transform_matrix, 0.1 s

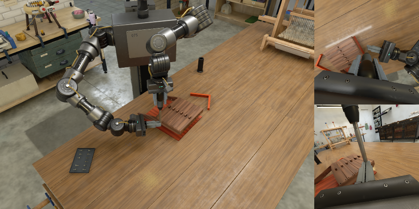R 541 -9 128, 0 100 -8, 100 0 0, 1. L 541 2 276, 0 -1 -100, 0 -100 1, 35. Base. Camera 1377 -139 1008, -74 11 -66, 17 98 -3
right matrix: 0.002 1.000 -0.002 0.541 0.085 0.002 0.996 -0.009 0.996 -0.003 -0.085 0.128; gripper: 0.001
left matrix: 1.000 -0.001 -0.001 0.541 -0.001 -1.000 -0.009 0.002 -0.001 0.009 -1.000 0.276; gripper: 0.035
base: 0.000 0.000 0.000

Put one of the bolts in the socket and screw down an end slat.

right matrix: 0.003 1.000 -0.003 0.541 0.084 0.002 0.996 -0.009 0.996 -0.003 -0.084 0.129; gripper: 0.016
left matrix: 1.000 -0.002 -0.006 0.540 -0.002 -1.000 -0.005 0.002 -0.006 0.005 -1.000 0.275; gripper: 0.025
base: 0.000 0.000 0.001
